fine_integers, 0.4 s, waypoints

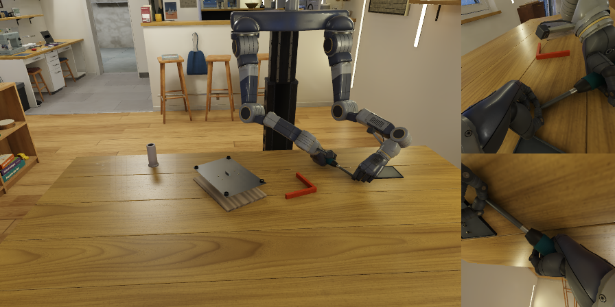R 313 170 41, -58 81 -2, -8 -8 -99, 0, tips 35 64 103, 20 38 68, 5 37 68, -10 33 63, -22 31 61. L 467 216 -4, -31 -28 -91, -66 75 -1, 0, tips 18 -41 106, 19 -52 108, 6 -45 63, -10 -43 56, -22 -41 51. Base. Camera 1568 -334 677, -90 3 -44, 4 100 -2
31349,16966,4149,-15703,-4077,5676,0,3492,6396,10260,2001,3808,6788,547,3709,6793,-971,3296,6342,-2227,3125,6052,46680,21627,-408,9588,-25654,2177,0,1772,-4080,10587,1934,-5247,10778,632,-4502,6277,-1016,-4276,5591,-2217,-4146,5108,0,0,0

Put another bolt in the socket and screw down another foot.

31163,16745,4246,-15698,-4006,5863,0,3440,6513,10186,2108,4406,5782,554,4208,5588,-974,4296,5141,-2213,4123,4850,46433,21514,-691,9618,-25641,2152,0,2094,-5736,9392,2241,-3634,9639,631,-4524,6335,-1032,-4309,5637,-2183,-4148,5114,-14,16,-1
